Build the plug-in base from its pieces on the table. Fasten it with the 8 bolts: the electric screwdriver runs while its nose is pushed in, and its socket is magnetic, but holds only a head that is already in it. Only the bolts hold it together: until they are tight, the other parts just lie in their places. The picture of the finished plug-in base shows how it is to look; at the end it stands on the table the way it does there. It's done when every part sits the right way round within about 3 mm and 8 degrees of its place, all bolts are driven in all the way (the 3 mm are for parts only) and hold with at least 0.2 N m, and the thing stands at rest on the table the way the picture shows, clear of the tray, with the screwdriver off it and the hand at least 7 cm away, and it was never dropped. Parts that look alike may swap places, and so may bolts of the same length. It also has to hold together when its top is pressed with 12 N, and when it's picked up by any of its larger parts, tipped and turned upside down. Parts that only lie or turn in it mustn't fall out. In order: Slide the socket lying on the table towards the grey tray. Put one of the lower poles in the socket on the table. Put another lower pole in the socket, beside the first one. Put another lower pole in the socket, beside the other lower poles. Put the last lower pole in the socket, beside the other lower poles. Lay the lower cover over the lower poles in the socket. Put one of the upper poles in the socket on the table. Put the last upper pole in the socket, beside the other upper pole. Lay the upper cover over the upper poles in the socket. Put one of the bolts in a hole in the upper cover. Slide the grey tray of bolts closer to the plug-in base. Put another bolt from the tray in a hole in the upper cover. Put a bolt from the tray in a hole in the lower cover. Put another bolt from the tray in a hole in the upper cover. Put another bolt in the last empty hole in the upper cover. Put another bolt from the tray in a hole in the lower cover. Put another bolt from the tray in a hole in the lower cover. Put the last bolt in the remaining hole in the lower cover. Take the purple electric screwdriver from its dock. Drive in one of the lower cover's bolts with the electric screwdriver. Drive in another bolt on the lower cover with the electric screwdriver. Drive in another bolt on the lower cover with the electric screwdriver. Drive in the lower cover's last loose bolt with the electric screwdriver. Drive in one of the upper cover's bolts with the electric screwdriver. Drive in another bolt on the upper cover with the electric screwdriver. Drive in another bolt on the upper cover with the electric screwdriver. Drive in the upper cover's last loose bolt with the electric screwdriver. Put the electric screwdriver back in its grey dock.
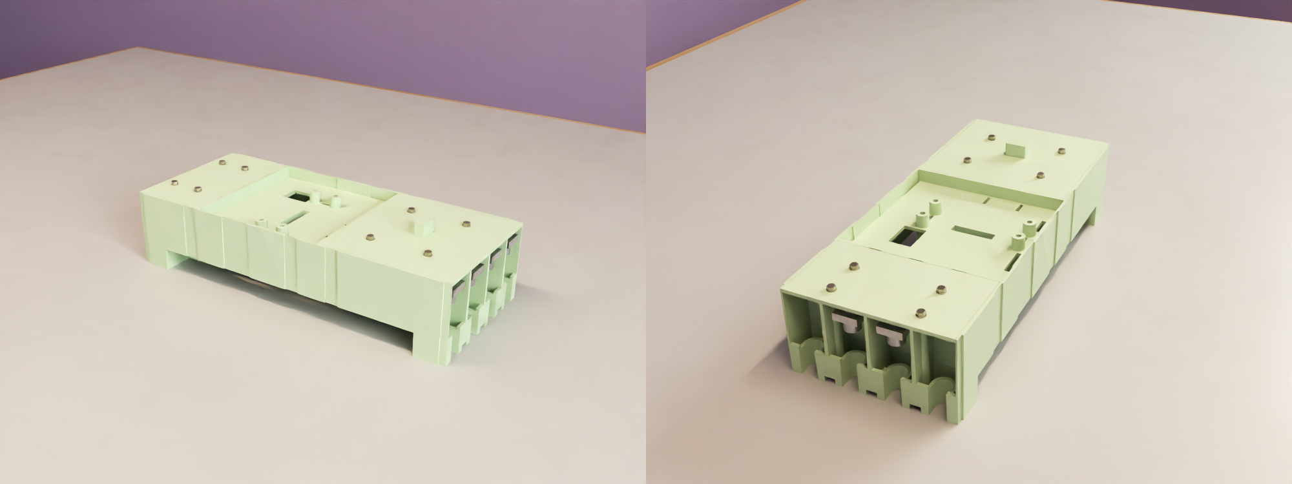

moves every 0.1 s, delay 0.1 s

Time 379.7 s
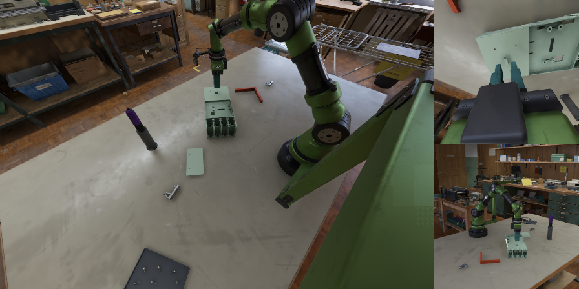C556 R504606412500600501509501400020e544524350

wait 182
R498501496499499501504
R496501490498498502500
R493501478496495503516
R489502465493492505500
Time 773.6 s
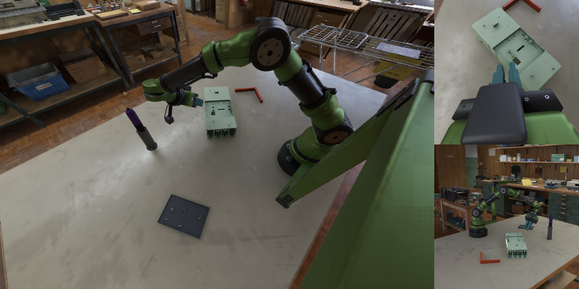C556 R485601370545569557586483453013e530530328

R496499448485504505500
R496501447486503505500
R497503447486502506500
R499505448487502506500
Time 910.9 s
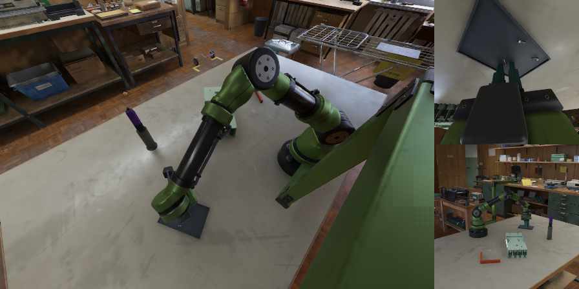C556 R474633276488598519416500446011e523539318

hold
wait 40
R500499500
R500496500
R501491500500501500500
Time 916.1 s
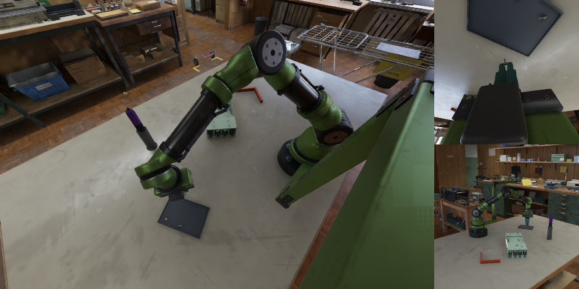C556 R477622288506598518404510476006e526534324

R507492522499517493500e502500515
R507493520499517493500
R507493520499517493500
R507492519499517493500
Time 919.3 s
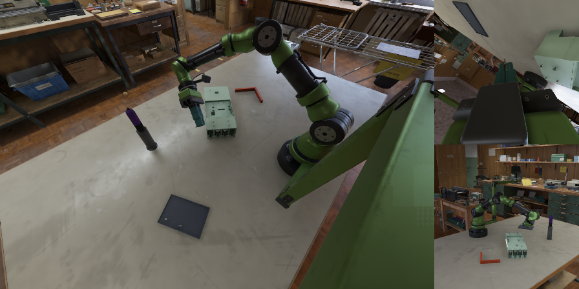C556 R489603342531558425538565566006e540540365

R499498518496515493500
R500498519496515493500
R500498520495515492500
R500498521495515492500
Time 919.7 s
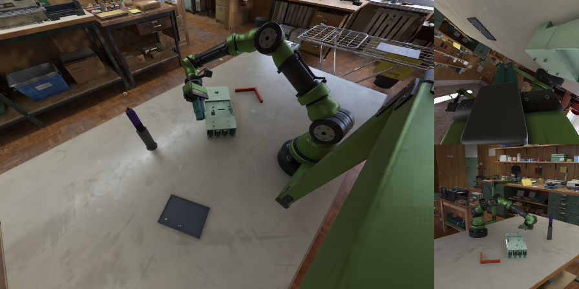C556 R489602350519550416559563551006e543542370

R500499521495515492500
R501498521495515492500
R502498522495515492500
R502498522494514492500
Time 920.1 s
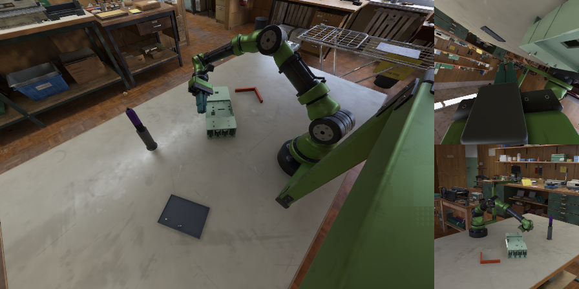C556 R489601359504542409576558530006e547545374

R502498522494514493500
R502498523494514493500
R503499525493514492500
R504500526492514492500
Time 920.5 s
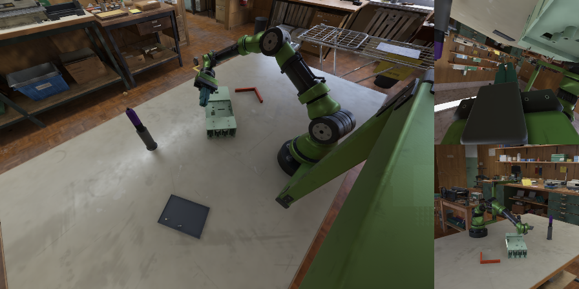C556 R490600369489534406586550508006e550547379

R506500528492515493500
R506499529492515493500
R507499529492514493500
R507500529492513493500
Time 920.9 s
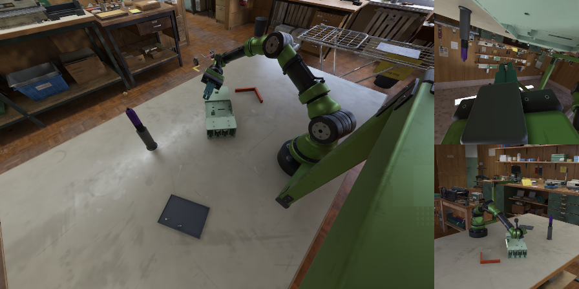C556 R492600382471524407590539482006e555551383

R509501530491514493500
R511501529490514493500
R513501531490513494500
R515501532489513494500
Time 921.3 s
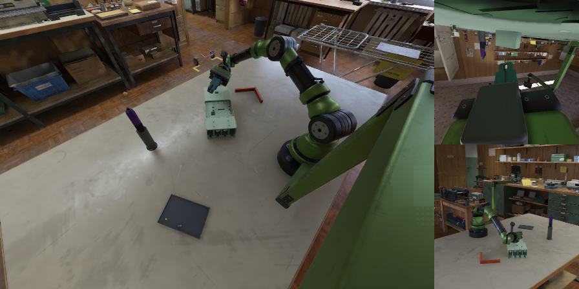C556 R497600395455515412588526459006e560555387

R517501532489513494500
R518502531489513495500
R519502531488513496500
R520503529489512496500
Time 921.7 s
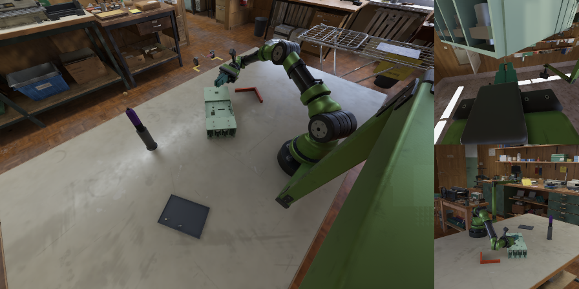C556 R504601409439505421579510439006e567560392

R517509523491509497500
R511513516494506498500
R505516508497503499500
R501515503
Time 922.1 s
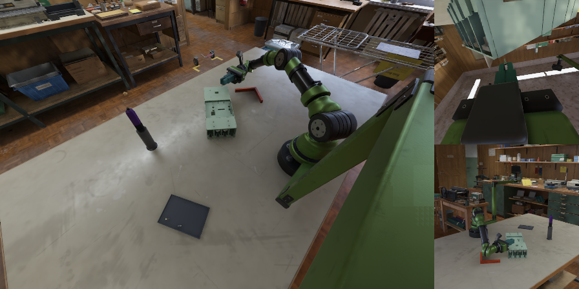C556 R511605418430499429571499430006e572567395

R500511500
R500506499
hold
R500501500
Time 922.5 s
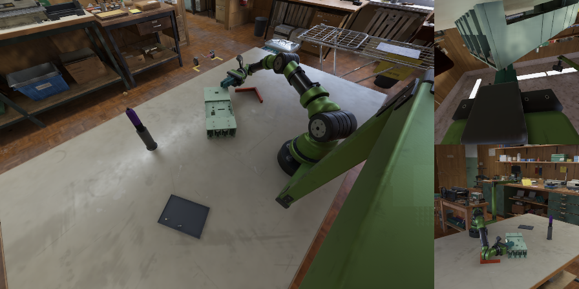C556 R511609418430499429571499430006e573571395

hold
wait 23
R500501500
R500502500
R500503500
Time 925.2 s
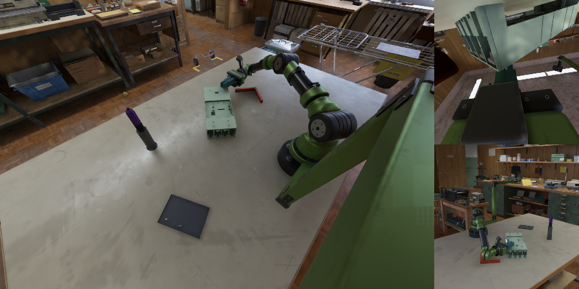C556 R511610418430499429571499430006e572571395

R499503500
R499503500
R500503500
R500504500
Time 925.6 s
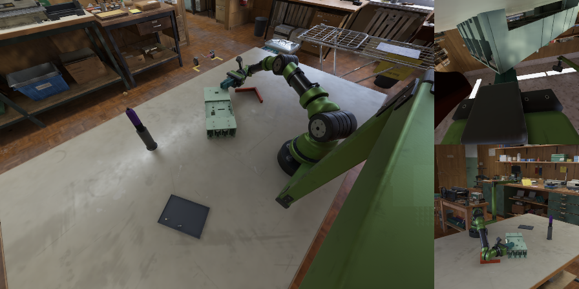C556 R510611418430498429571499430006e572572395

R500500500500500500500
hold
hold
hold
hold
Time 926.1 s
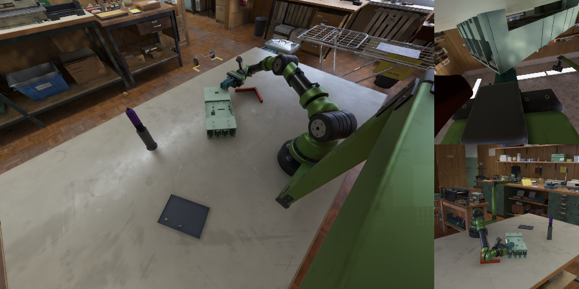C556 R510611418430498429571499430006e572573395

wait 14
R500500500500500499500
R501500500
hold
hold
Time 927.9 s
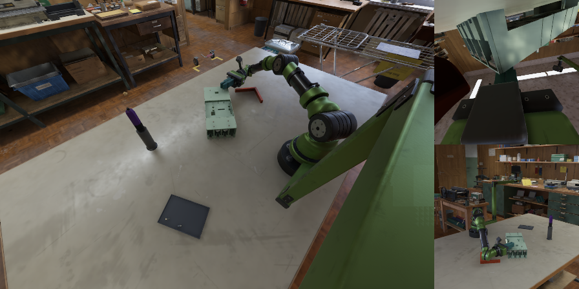C556 R511611418430499429571498430006e572572395

hold
R500501500
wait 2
R501500500
hold
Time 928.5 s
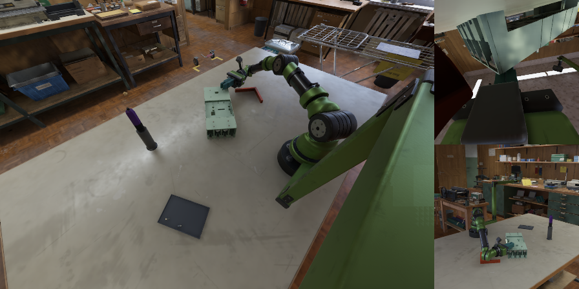C556 R511611418430499429571498430006e572572395

R501500501
R500500501
hold
hold
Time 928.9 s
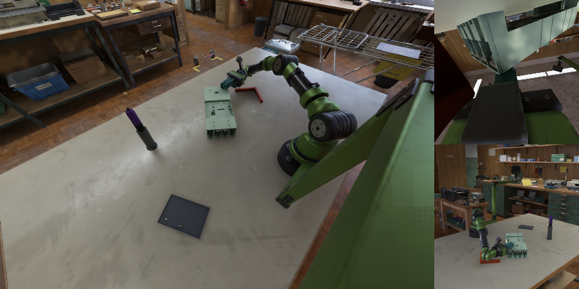C556 R511611418430499429571498430006e573573395

R499501500
R500501499
hold
hold
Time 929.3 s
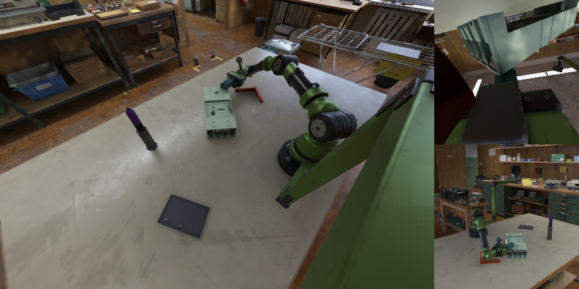C556 R511611418430499429571498430006e572573395

R500501501
R500502501
R500503500
R500503500
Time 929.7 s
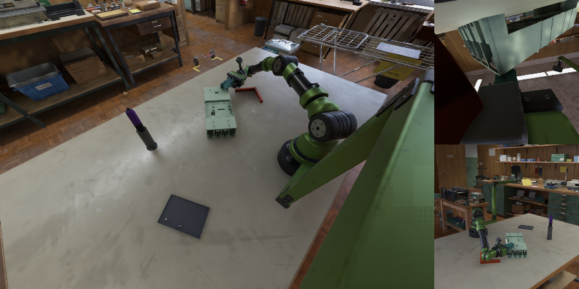C556 R511612418430499429571498430006e572573395

R500503500
hold
hold
hold
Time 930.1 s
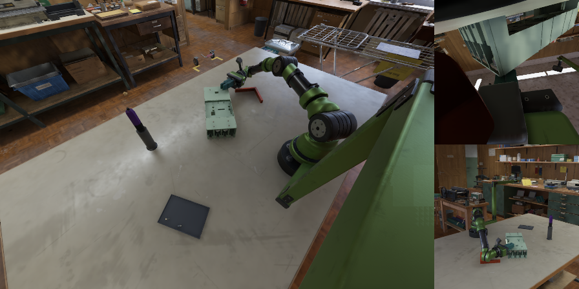C556 R511612418430498429571499430006e572574395

hold
hold
hold
hold
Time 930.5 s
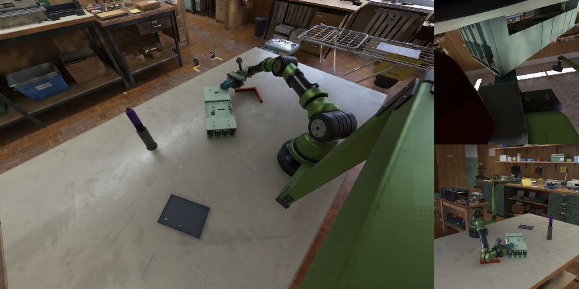C556 R511612418430498429571499430006e572574395

hold
hold
hold
hold
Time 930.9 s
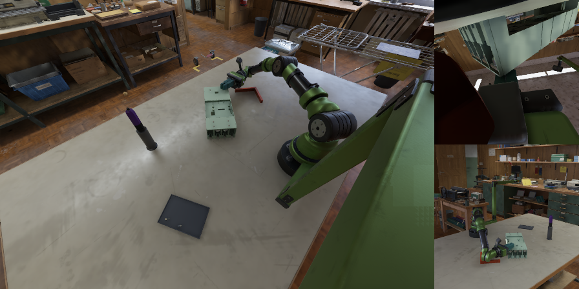C556 R511612418430498429571499430006e572574395

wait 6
R501503500500500499515
R501503500500500499508
hold
R500502499501500500500
R500499500
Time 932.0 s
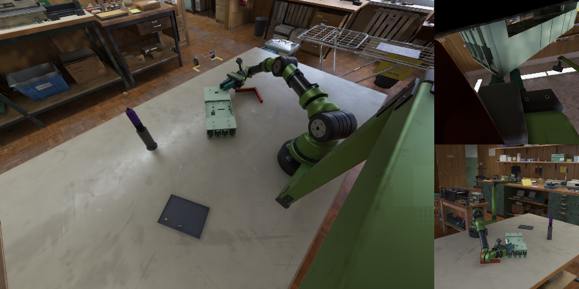C556 R511613418430499429571498430016e572574395

R501497502500500500500
R502495503
R503492504
R504489504
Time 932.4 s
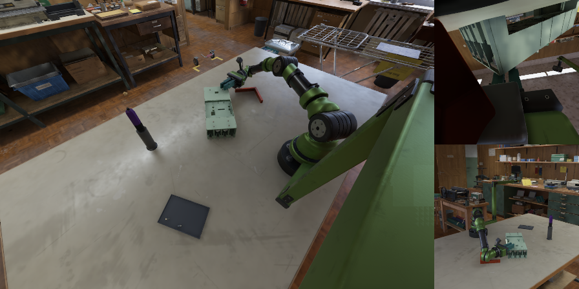C556 R511612419430499429571498430014e573574396

R504490503
R502492502
R501496501
hold
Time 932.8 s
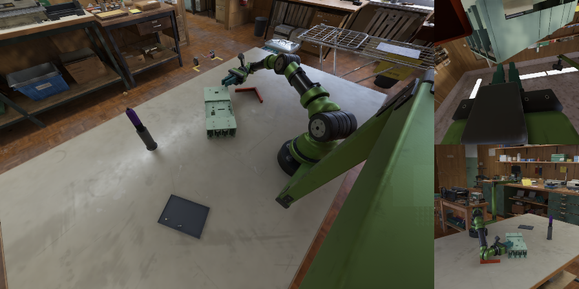C556 R513608420429499429571498429014e574572396

R500500500
hold
hold
hold
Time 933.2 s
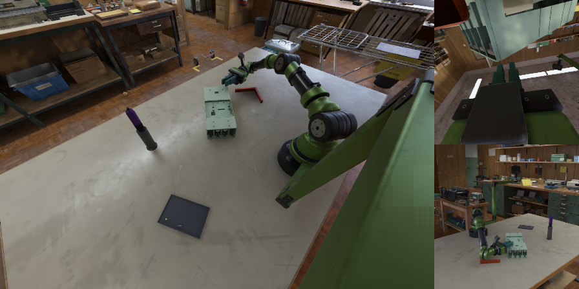C556 R513607421430499429571498430014e574572396

hold
hold
hold
hold
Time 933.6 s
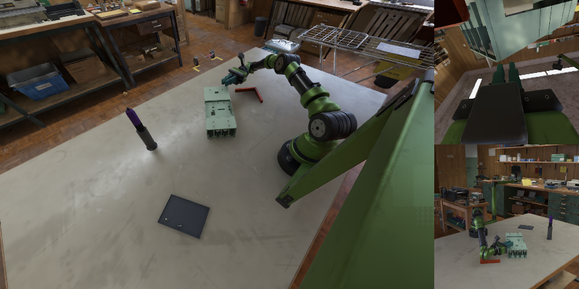C556 R513607421430499429571498430014e574572396

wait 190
R500499497501500499504
R499496490503500498500
R497492480506500497507
R497488470510501495500
R498485463512501493500
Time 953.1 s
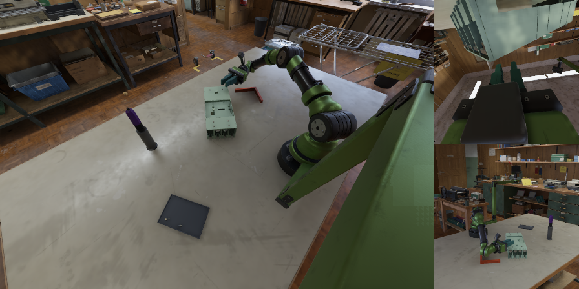C556 R512606416429504429571500429021e573562394

R498484459513500492500
R499486457514500491500
R500489456515500491500
R502490456515499491500
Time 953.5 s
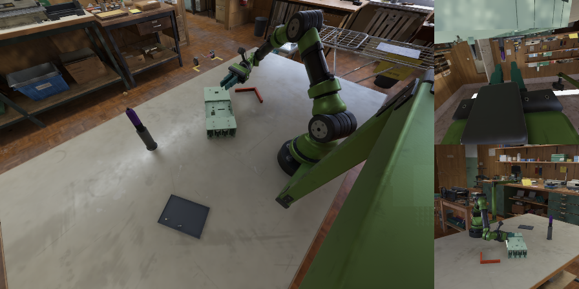C556 R511599399430526434570506429021e569535380

R503490457515499491500
R504490457515499491500
R505491456515498491500
R505491457515498491500
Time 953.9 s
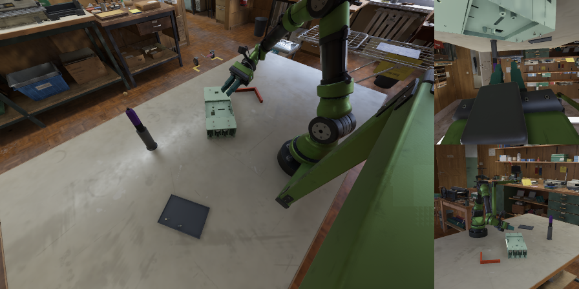C556 R513595380435549442571513431021e569515358

R504491460515498491500
R505492463514498490500
R505493464514498491500
R505495465514497491500
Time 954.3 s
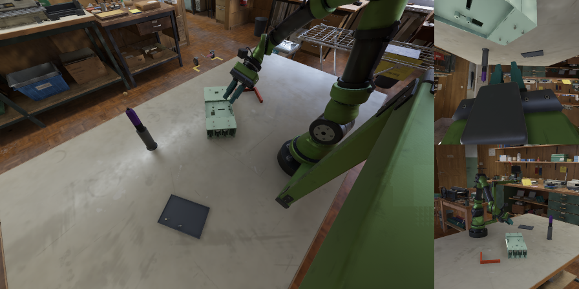C556 R515591362444569454575518436021e578505334

R503497466513497491500
R501499466513497491500
R500500465513497491500
R497502465513496491500
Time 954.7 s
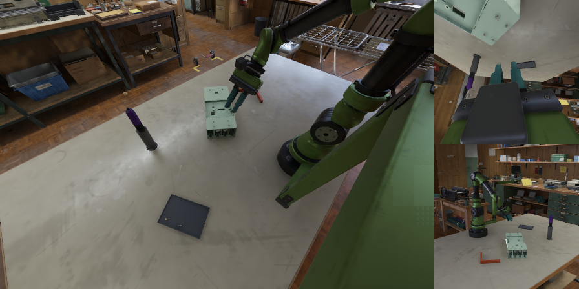C556 R516590346456584469580520443021e591502319

R493504465512496491500
R489506464511496491500
R485508463510495491500
R481511463509495491500
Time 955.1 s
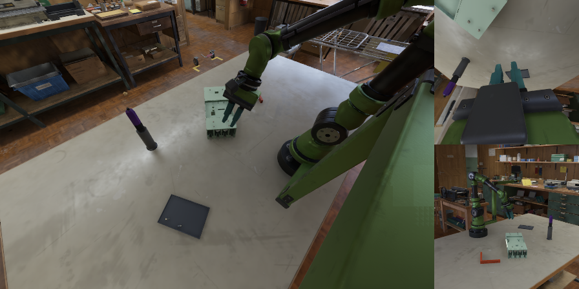C556 R513591331470594483586519452021e595503314

R478513463507495492500
R477514463506495494500
R476515464505496495500
R476515465503496495500
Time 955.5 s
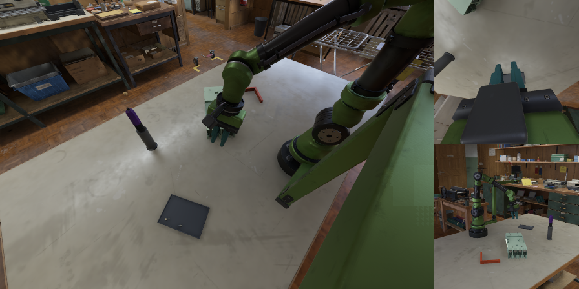C556 R504597314482598493591514462021e582503320

R476515465502496496500
R476516464502496496500
R476517464502496496500
R477517464502496497500
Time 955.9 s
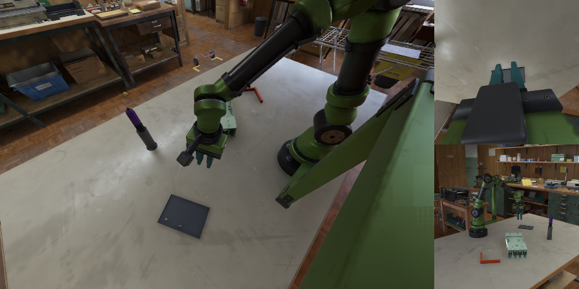C556 R493604299490599497594508468021e562507324

R477516463501496497500
R478517462501496497500
R480519463501497498500
R483521463500497498500
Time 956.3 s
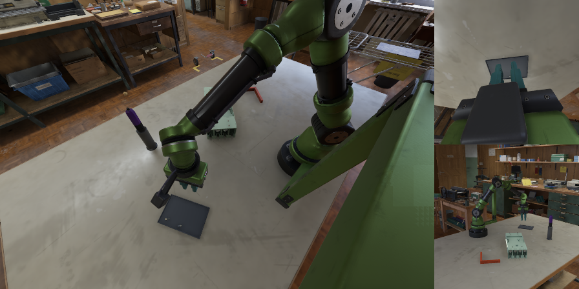C556 R483611282496600499597504474021e544517319

R484522464500497498500
R486523470500497498500
R490522478500498499500
R493519487500499500500
